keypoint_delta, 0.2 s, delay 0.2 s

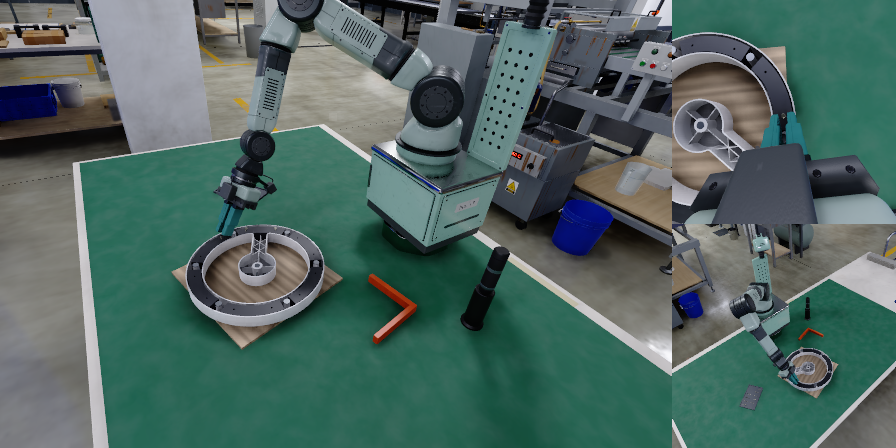R -241 556 730, -33 84 -42, -80 -1 60, 11. Camera 616, 4 58 81, 100 -6 0

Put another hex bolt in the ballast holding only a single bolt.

R491482512514514517506513522
